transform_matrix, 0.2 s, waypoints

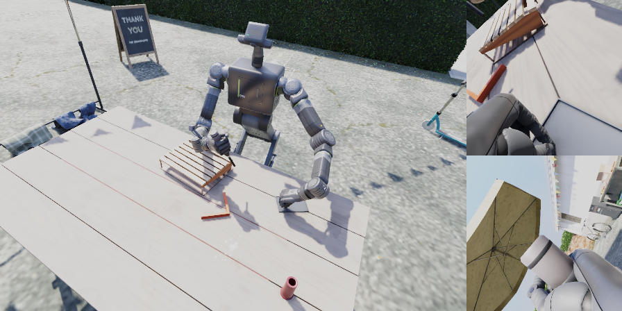R 498 90 326, -42 75 51, 90 43 10, 0, tips 35 63 103, 20 36 70, 6 35 70, -9 30 67, -21 29 65. L 495 391 18, 0 0 -100, 0 100 0, 0, tips 14 -44 124, 17 -51 125, 6 -44 66, -10 -42 59, -21 -40 53. Base. Camera 1292 431 948, -70 -29 -65, -42 90 5
right matrix: 0.147 0.898 -0.416 0.498 -0.497 0.430 0.754 0.090 0.855 0.096 0.509 0.326; gripper: 0.000; thumb: 0.035 0.063 0.103; index: 0.020 0.036 0.070; middle: 0.006 0.035 0.070; ring: -0.009 0.030 0.067; little: -0.021 0.029 0.065
left matrix: -1.000 -0.005 -0.001 0.495 -0.005 1.000 -0.003 0.391 0.001 -0.003 -1.000 0.018; gripper: 0.000; thumb: 0.014 -0.044 0.124; index: 0.017 -0.051 0.125; middle: 0.006 -0.044 0.066; ring: -0.010 -0.042 0.059; little: -0.021 -0.040 0.053
base: 0.000 0.000 0.000

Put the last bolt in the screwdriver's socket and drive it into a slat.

right matrix: 0.144 0.897 -0.417 0.498 -0.492 0.431 0.756 0.090 0.858 0.096 0.504 0.327; thumb: 0.034 0.066 0.101; index: 0.022 0.046 0.056; middle: 0.006 0.044 0.060; ring: -0.010 0.043 0.053; little: -0.022 0.039 0.047
left matrix: -1.000 -0.006 -0.004 0.495 -0.006 1.000 0.001 0.391 0.004 0.001 -1.000 0.016; thumb: 0.016 -0.052 0.122; index: 0.018 -0.044 0.123; middle: 0.006 -0.044 0.067; little: -0.021 -0.041 0.053
